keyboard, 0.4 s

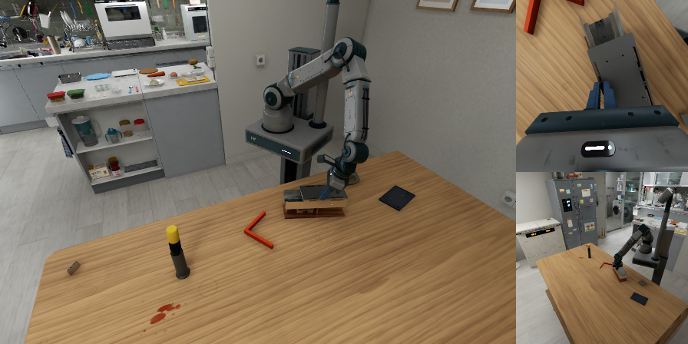R 244 695 789, -34 93 8, 22 0 97, 6. Base. Camera 811, -1 59 81, 100 2 0

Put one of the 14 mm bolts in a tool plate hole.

> z15
